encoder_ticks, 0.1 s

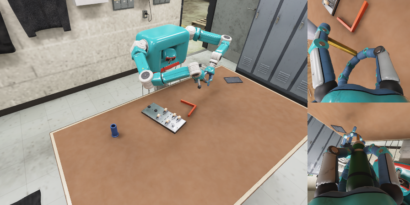R joints 66 39 -43 87 -68 78 52, 467 -45 246, -22 73 -65, -97 -13 19, 28, tips 0 -21 122, 22 0 122, 0 20 123, -19 0 122. L joints 67 54 -68 114 -99 48 -105, 441 62 145, 16 -62 -77, -99 -9 -14, 0, tips 0 5 111, 75 0 121, 0 -5 111, -76 0 121. Torso joints 408. Base. Camera 1071 -954 895, -60 48 -65, 63 78 0
2804,2494,1557,3042,1274,2933,2642,28,0,-21,122,22,0,122,0,20,123,-19,0,122,2814,2657,1276,3350,922,2590,853,0,0,5,111,75,0,121,0,-5,111,-76,0,121,408,0,0,2048

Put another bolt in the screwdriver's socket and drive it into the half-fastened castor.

2805,2495,1558,3043,1275,2933,2643,13,0,10,101,-21,-6,85,1,-21,88,21,-6,89,2813,2656,1278,3352,919,2591,880,0,0,-1,106,76,0,121,0,4,104,-75,0,122,408,0,0,2048
